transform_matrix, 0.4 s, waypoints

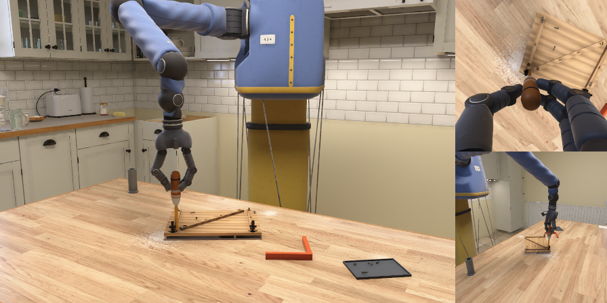R 826 -307 182, -3 2 -100, -39 92 3, 18, tips 0 -25 175, 15 18 176, -15 14 176. Base. Camera 2032 17 523, -97 -13 -19, -13 99 0
matrix: -0.919 -0.393 -0.034 0.826 -0.393 0.919 0.020 -0.307 0.024 0.032 -0.999 0.182; gripper: 0.018; thumb: 0.000 -0.025 0.175; index: 0.015 0.018 0.176; middle: -0.015 0.014 0.176
base: 0.000 0.000 0.000

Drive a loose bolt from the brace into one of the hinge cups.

matrix: -0.919 -0.393 -0.035 0.826 -0.394 0.919 0.020 -0.307 0.024 0.033 -0.999 0.183; gripper: 0.003; thumb: 0.000 -0.005 0.167; index: 0.015 -0.002 0.168; middle: -0.015 0.002 0.171
